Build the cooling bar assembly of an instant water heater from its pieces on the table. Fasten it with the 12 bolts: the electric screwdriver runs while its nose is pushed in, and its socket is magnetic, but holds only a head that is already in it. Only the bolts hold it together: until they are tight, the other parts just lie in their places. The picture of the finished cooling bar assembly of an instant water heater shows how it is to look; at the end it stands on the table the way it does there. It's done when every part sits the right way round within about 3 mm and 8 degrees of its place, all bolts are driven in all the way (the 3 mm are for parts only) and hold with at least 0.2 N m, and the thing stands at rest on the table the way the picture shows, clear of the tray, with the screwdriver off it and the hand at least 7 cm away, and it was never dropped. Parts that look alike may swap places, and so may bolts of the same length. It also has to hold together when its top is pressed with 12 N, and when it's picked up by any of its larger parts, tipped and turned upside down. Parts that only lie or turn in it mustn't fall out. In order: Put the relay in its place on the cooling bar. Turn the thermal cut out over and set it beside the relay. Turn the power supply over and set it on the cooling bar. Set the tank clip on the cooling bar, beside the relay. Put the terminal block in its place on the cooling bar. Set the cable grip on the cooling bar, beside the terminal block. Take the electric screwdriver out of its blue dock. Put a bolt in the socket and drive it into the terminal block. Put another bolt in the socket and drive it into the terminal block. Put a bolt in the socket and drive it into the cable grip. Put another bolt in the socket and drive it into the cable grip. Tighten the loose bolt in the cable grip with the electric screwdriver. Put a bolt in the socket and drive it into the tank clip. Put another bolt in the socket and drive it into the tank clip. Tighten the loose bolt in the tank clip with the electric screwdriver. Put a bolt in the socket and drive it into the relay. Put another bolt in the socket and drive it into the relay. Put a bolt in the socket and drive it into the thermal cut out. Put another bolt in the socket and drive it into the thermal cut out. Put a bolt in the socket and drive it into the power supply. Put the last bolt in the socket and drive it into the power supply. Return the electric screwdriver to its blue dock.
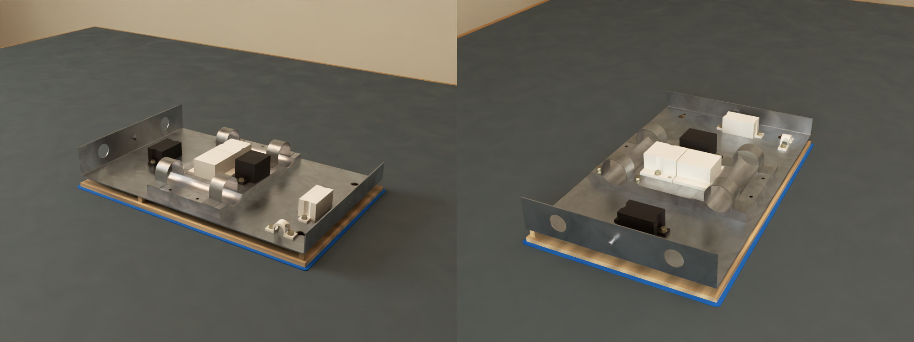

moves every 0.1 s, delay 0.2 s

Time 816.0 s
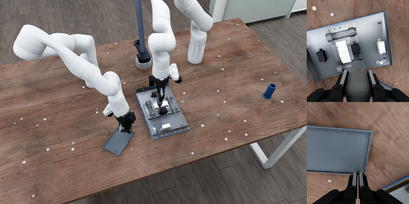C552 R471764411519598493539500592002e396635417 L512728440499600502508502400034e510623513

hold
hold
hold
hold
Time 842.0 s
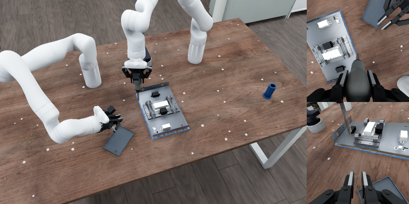C552 R463749418553562558560521423011e371655414 L489712448502600501400502502034e519613520

R498508475494515529500e562450511 L539515537
R497508476493516528500e570452515 L535514534
R497508478492516526500e572459518 L528512528
R496508478491516524500e571468519 L521509522
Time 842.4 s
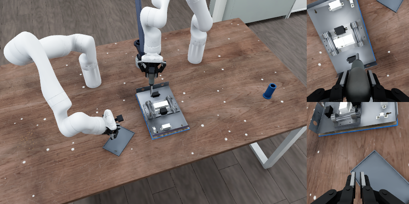C552 R462753408536581546534534413007e388640416 L504718461502600501400502502034e528606529

R496508479491516523500e570476520 L515507515
R497508479490516523500e571484521 L510504509
R497508479489517522500e570490522 L506502505
R497508480488516520500e569496523
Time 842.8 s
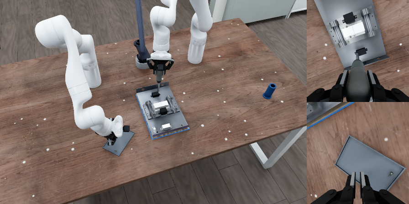C552 R460758398514594530500531405007e417627423 L512722470502600501400502502034e536602535

R497508481488515518500e563502522
R498508484489513516500
R498507487491511514500
R498506491493508510500
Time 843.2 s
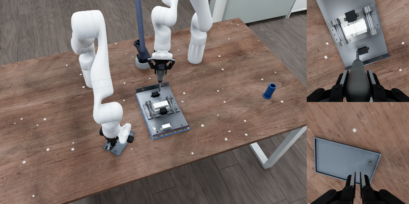C552 R459761389493599514471512405007e445625431 L513722471502600501400502502034e537601535

R499505495495504506500
hold
hold
hold
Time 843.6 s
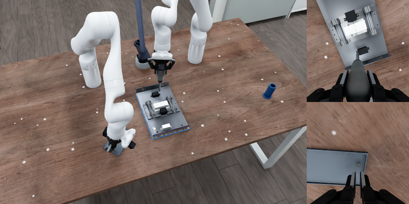C552 R458763385482598507461499408007e457628435 L513722471502600501400502502034e537601535

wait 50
L500501500
L500503500
L501506500
L500509499
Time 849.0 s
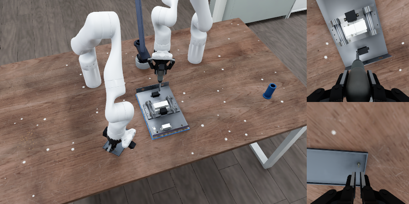C552 R458764385482598507461499408007e457628435 L513722471502600501400502502034e537601535

L500509499
L500507500
L500504500
L500503500
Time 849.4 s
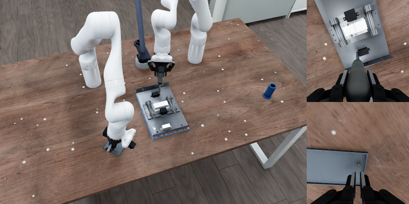C552 R458764385482598507461499408007e457628435 L513726470502600501400502503034e535602534

L500502500
L500502501
L500502501
hold
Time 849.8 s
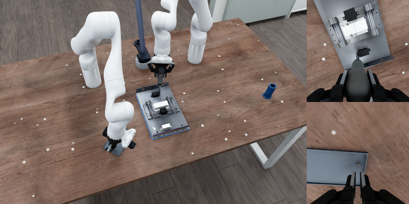C552 R458764385482598507461499408007e457628435 L513728470502600501400502502034e534603533

hold
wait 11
L500500500
L500501500
L500502500
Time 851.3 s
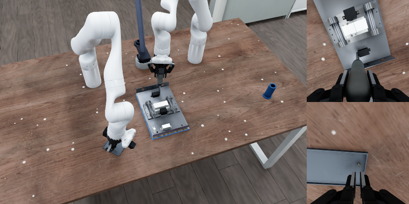C552 R458764385482598507461499408007e457628435 L513729471502600501400502502034e534603533

hold
L500500500
hold
hold
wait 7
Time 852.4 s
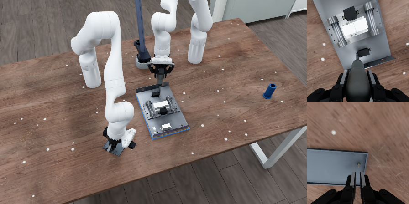C552 R458764385482598507461499408007e457628435 L513729471502600501400502502034e534603533

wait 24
R500501500499501498500 L500501500
R500502500498502495500 L500502500
R499504501496503492500 L500504500
R499507501495503488500 L501505500
R498509501495503488500 L501506500
R498508500496503492500
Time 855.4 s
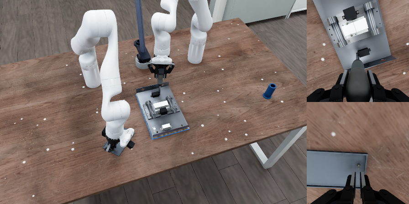C552 R458764385488599504459499409007e453626435 L513729471502600501400502502034e533603532

R500507501498502496500
R500505500499501498500 L500504500
R500504500
R500504500
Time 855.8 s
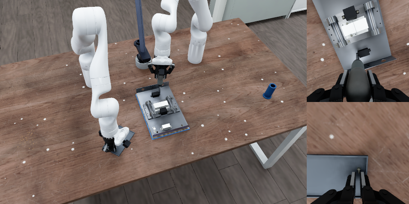C552 R457767385500600499455499410007e445623433 L513730471502600502400502502034e533603532

hold
hold
R500503500500500500493 L500504501
Le494502502
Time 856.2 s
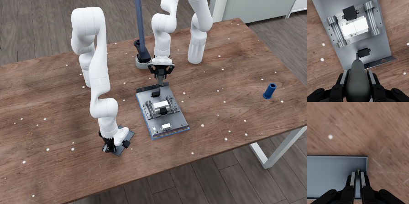C552 R457768385501600498455499411007e445623433 L513730470502600502400502502034e533603532

L501504500
hold
hold
hold
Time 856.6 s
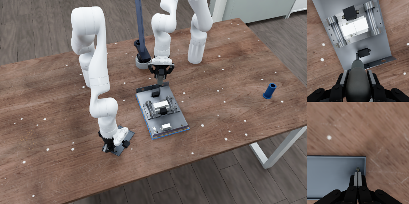C552 R457768385501600498455498411000e445623433 L513730471502600501400502502034e532604532

R500500500500500500500 L500499500500500500500
hold
hold
hold
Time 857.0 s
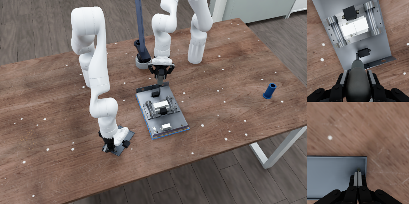C552 R458768385501600498455498411000e444623433 L513730470502600502400502502034e532604532

hold
hold
hold
hold
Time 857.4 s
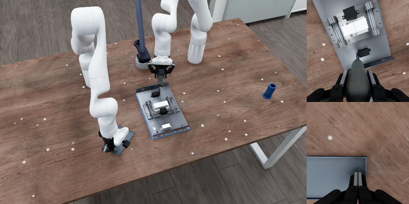C552 R458768385501600498455498411000e444623433 L514730470502600502400502502034e532603532

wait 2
R500500500 L500502500
R500498500 L500504501
R500495501 L500506501499500499500
R499493500
R499493501501500500514
R499494501501500500509
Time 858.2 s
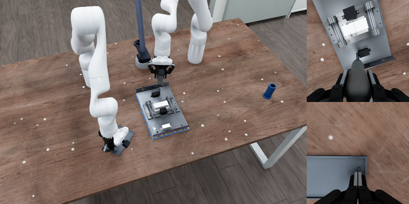C552 R457767385501600498455498411000e444623434 L513730471502600501400502502034e532603533

R500494501
hold
R500499500
L501504500
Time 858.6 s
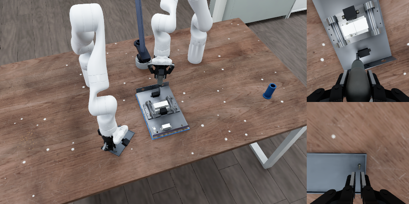C552 R457764385501600498455499411008e443621435 L513730471502600501400502502034e532604533

hold
R500500500
L501504501
hold
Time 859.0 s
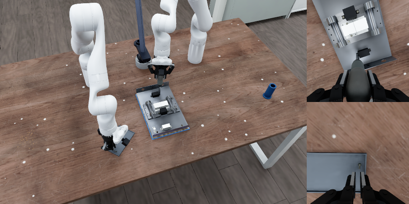C552 R457764385501600498455499411008e443621435 L513730471502600501400502502034e532604532

hold
hold
L500504500
hold
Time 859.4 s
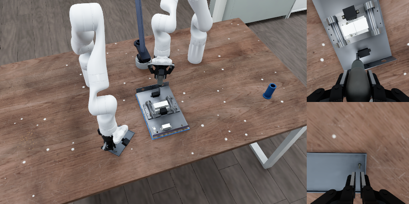C552 R457764385501600498455499411008e443621435 L513731471502600501400502502034e532604533

hold
L501504501
hold
L500504501
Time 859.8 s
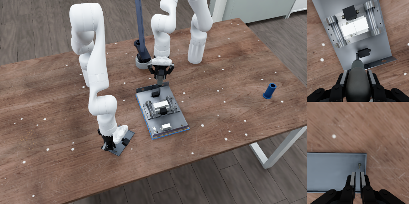C552 R457764385501600498455499411008e443621435 L513731471502600501400502502034e532604532

hold
hold
hold
hold
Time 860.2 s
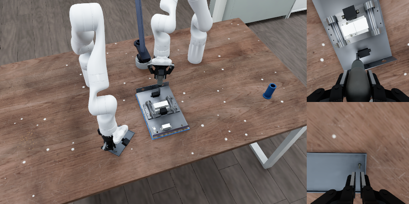C552 R457764385501600498455499411008e443621435 L513731471503600501400503502034e532604532

hold
L500505501
hold
L501504500
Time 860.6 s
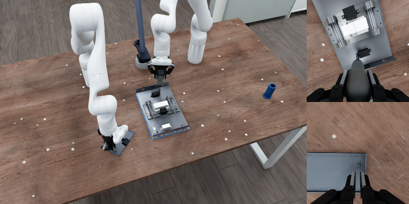C552 R457764385501600498455499411008e443621435 L513731471503600501400502502034e532604532

hold
hold
hold
hold
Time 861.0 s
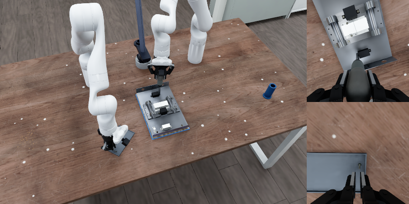C552 R457764385501600498455499411008e443621435 L513731471502600501400502502034e532604532

hold
hold
hold
hold
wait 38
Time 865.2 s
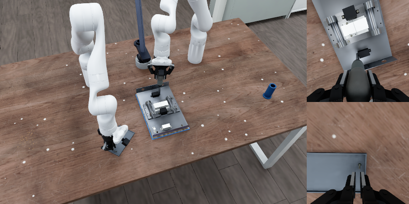C552 R457764385501600498455499411008e443621435 L513731471502600501400502502034e532604532

hold
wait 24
L501503500
R500500500500498501500 L501501501
R501500500500495501500 L501499501
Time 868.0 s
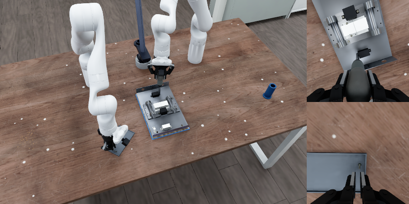C552 R457764385501600498455499411008e443621435 L513731471502600501400502502034e532604532

R501500500500491500500 L501494501
R500500499500487500511 L500489500
R500499499500482500500 L500481500
R503499499500479500500 L499475499
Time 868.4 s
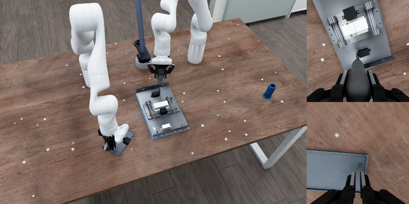C552 R457764385501600498464499407008e443621435 L513729471502600501400502502034e533603533

R501499498500477500500 L504473496
R502500498500475500500 L510474491
R501500499501475500500 L517473485
R502500500501475500500 L524473481
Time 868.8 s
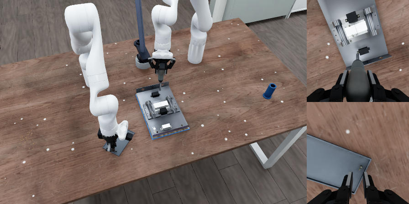C552 R459763385501600498495498400019e440621434 L515720470503600501400503502034e537601536

R501500499500475500500 L531475476
R502500499500475500500 L534478474e505500491
R501500499500476500500 L532483476
R502500499500476500500 L526488481
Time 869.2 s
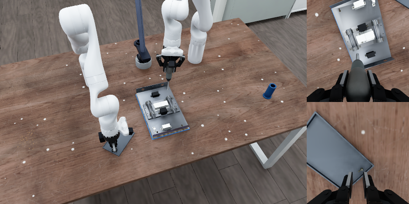C552 R459764386501600499532499405019e436621432 L525709461503600501400503502034e543600535

R502500500500475500500 L519493487
R501499499500475500500 L512496491
R501499499500476500500e494501497 L505498495
R501500499500478500500
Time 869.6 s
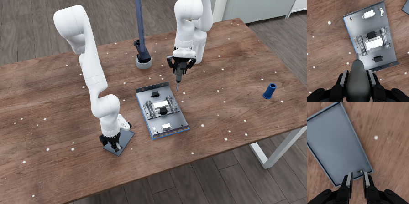C552 R460763387501600500564499423019e432622430 L535704454502600501400502502034e544600531

R501501499500481500500 L500499500
R500501499500485500500
R501500500500489500500
R502500500500493500500
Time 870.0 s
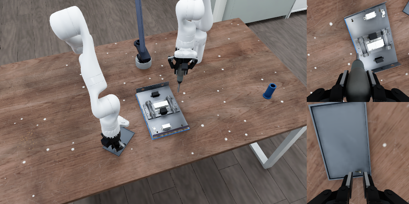C552 R459763387501600500584499446019e429622429 L536704453503600501400503502034e543600530

R500500500
hold
hold
hold
hold
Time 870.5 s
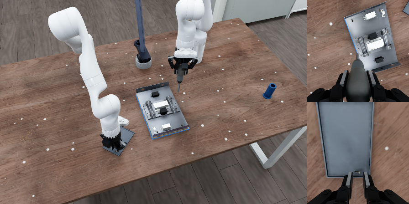C552 R460763387501600500589499454019e428623428 L536704453503600501400503502034e544600530

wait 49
R500501500
R500502501
R500505501
R500507501
R500508500
R500508500501501500500
